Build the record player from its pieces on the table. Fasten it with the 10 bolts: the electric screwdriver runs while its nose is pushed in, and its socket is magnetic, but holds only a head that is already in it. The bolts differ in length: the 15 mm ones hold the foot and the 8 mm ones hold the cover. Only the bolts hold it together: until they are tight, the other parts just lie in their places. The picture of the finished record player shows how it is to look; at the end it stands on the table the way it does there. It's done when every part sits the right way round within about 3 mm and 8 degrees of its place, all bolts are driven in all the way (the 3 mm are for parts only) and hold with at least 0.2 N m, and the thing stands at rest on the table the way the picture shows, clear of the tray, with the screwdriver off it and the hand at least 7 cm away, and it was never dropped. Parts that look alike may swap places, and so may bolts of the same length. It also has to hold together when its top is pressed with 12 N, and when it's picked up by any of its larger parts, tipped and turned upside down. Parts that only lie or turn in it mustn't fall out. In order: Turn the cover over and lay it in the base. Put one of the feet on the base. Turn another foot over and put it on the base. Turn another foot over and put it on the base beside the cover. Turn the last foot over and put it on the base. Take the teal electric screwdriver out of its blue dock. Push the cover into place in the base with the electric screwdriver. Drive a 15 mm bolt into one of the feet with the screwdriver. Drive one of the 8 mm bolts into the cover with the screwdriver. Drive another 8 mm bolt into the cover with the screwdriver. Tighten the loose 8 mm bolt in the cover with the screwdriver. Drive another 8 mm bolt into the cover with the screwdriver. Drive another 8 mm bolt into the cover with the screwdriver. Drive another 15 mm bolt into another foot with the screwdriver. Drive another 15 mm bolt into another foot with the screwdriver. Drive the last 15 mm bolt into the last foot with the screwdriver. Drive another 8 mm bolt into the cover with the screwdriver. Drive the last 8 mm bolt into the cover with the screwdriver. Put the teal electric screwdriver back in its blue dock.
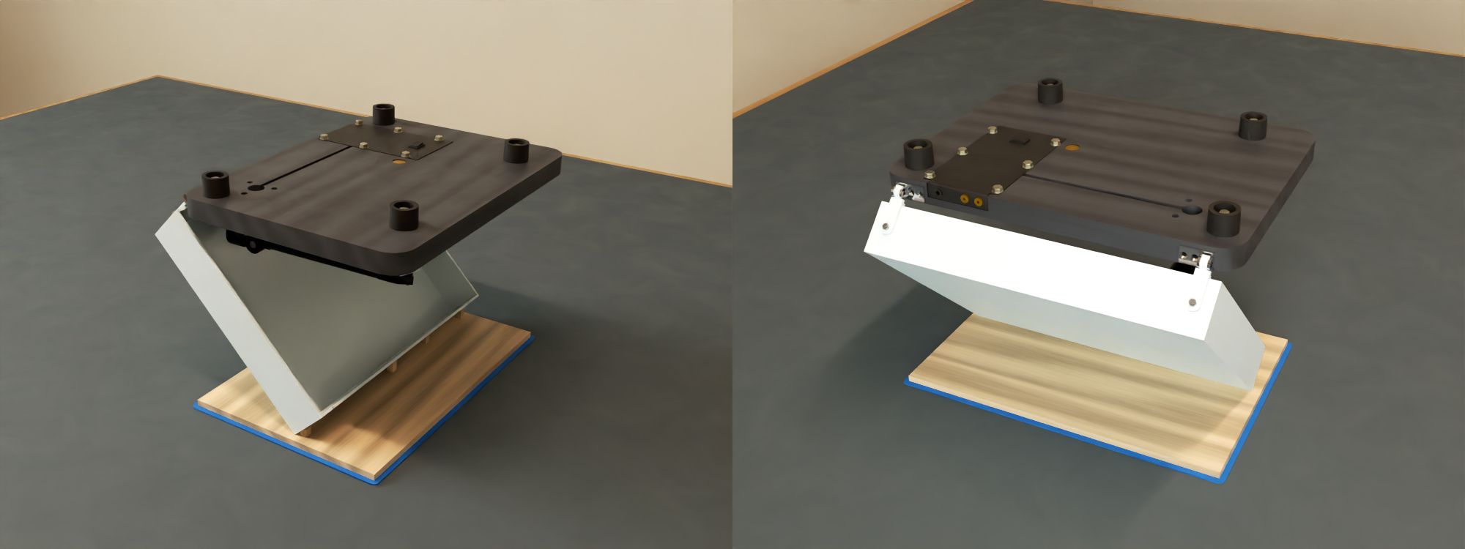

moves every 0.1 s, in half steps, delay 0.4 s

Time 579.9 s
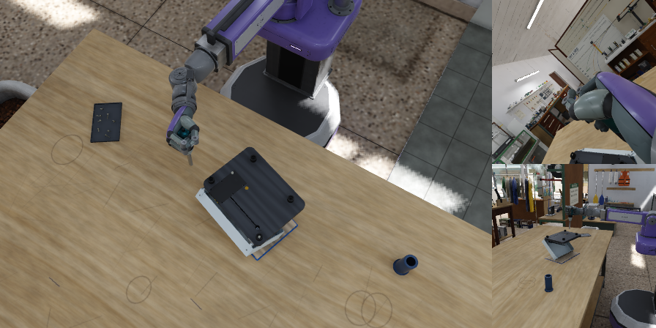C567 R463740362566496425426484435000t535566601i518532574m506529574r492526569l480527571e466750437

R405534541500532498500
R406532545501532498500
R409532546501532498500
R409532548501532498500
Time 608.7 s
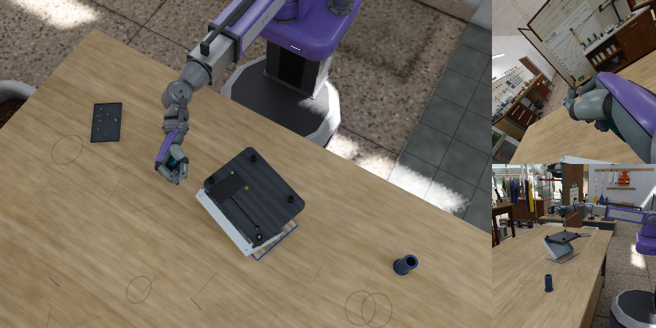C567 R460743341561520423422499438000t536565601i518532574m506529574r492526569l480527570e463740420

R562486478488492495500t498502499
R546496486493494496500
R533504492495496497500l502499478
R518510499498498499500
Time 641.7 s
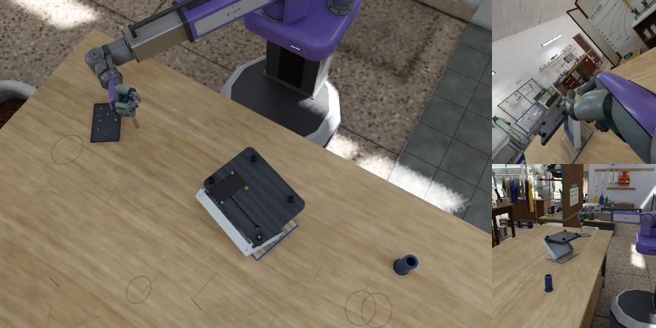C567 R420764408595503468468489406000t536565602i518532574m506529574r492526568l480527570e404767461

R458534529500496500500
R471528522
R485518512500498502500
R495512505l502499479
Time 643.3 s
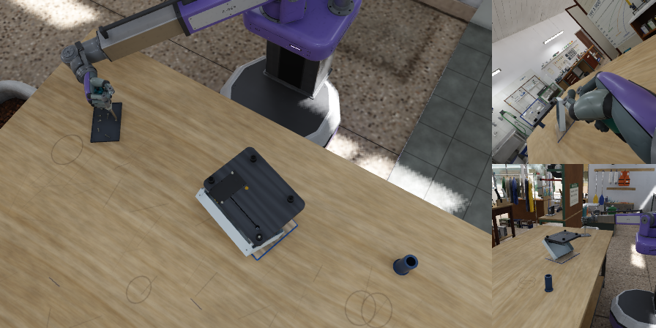C567 R397779424596501473473490404000t536565602i518532574m506529574r492526568l480527570e380780472

hold
Rl502499479
hold
hold
hold
Rt498502500
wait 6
Rt499503498r500503484
hold
Rl503500479
hold
hold
R502500501
R502504501
R502508501501500504500t498502498
R502508500l502499479
R502506500
Rt498502499
R500500500500506502500
R498498500500512500500
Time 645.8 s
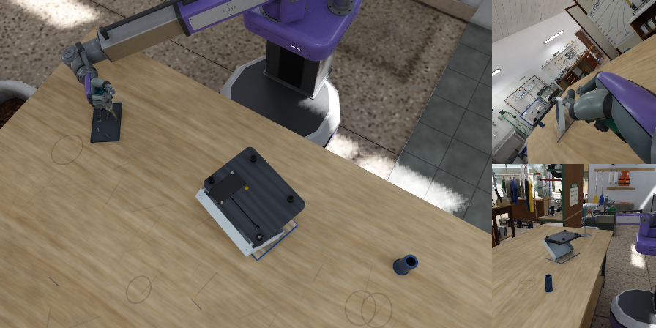C567 R397780424596502473473490404000t536565602i518532574m506529574r492526568l481527570e380781472

R496498501500522500500t499502500
R494498501500530502500
R492496500500536502500
R492496500500538500500
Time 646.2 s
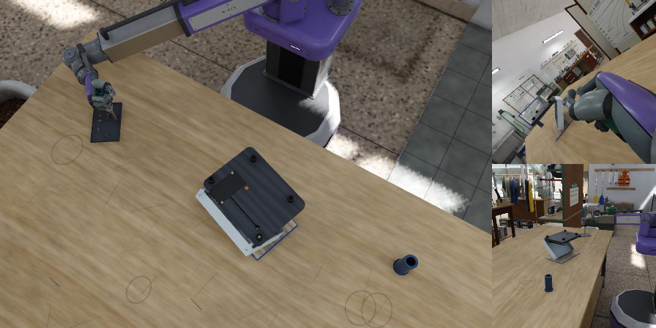C567 R397781424596502472472490404000t535566601i518532574m506529574r492526568l480527570e380782472

R492496500500536500500
R492498500500536500500
R490498501500538502500
R490498502500538502500
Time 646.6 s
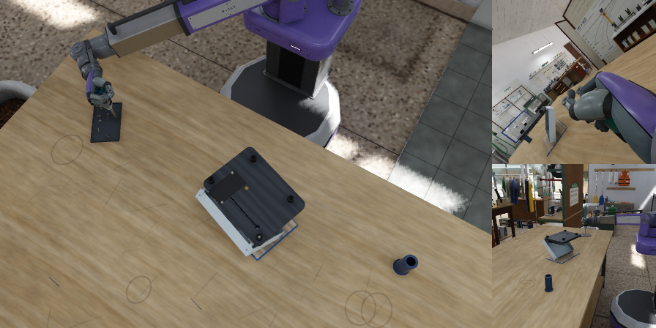C567 R395781423589502455455490411000t536565602i518532574m506529574r492526568l480527570e387782477

R488498503500538500500r499503484
R487498505500536500500
R487498505502536500500
R487498505502538500500
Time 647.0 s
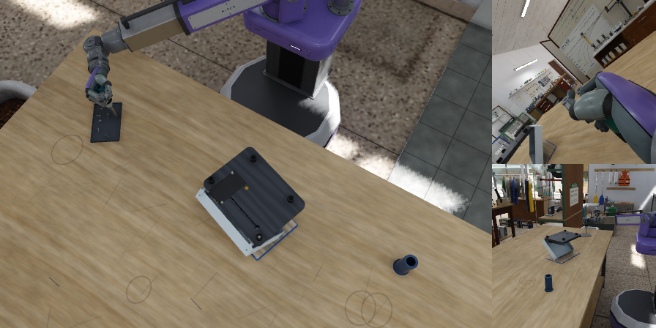C567 R393781422575502434435489425000t536565602i518532574m506529574r492526568l480527570e397781483

R487498505500538500500
R487498505500538500500l503500479
R485498508500538500500
R485500508502538500500t498502498
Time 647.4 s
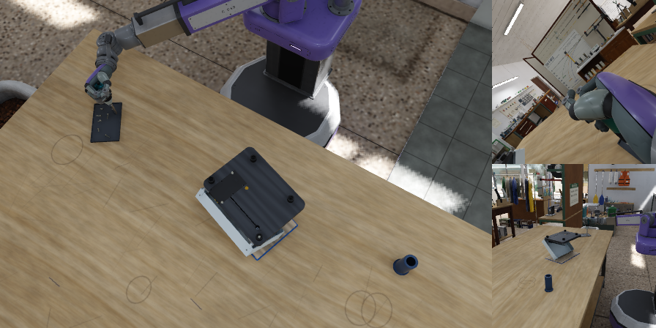C567 R389781422557502418418489444000t536565602i518532574m506529574r491526568l480527570e407781486

R486500510502536501500
R486498510500536500500
R485498512500538500500l502499479
R486498510500538500500
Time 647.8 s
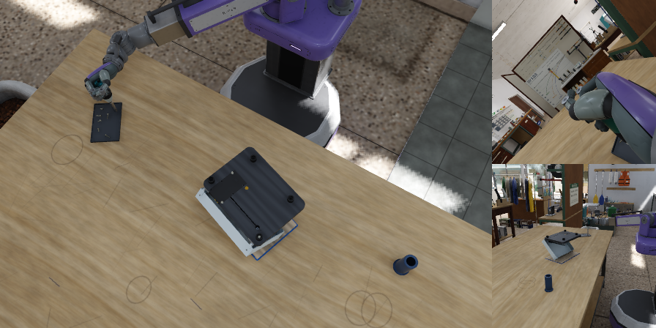C567 R385781423534502406406489466000t536565602i518532574m506529574r491526568l480527570e417781487

R488498509500532500500
R492498508500524500500t498502500r500503484
R495496505500514500500
R499492502
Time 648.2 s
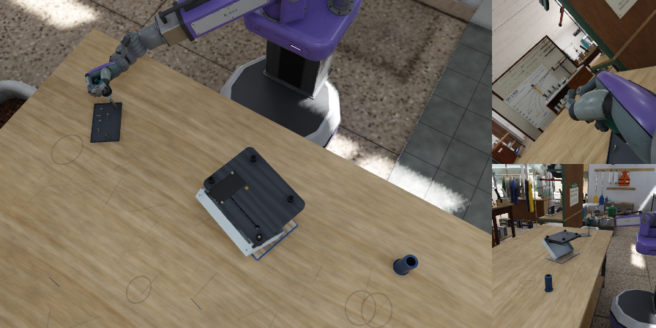C567 R381781425510502400401489490000t536566601i518532574m506529574r491526568l480527570e426780486

R500490500t499502499
R502490500502500500500
R502492500
R502492501502498500500
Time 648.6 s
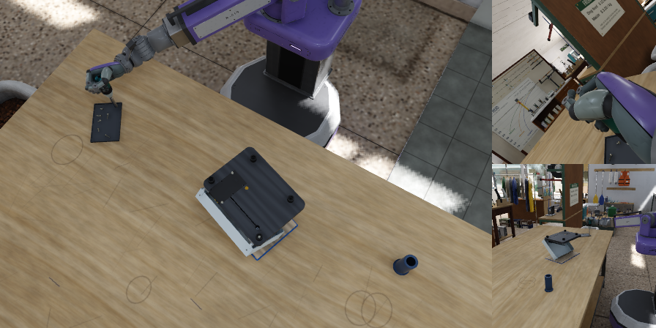C567 R378781427492502400401489507000t535565602i518532574m506529574r492526568l480527570e432780484

R504492501500494500500
R506490500500486500500
R510492499500478500500
R514494498502470500500
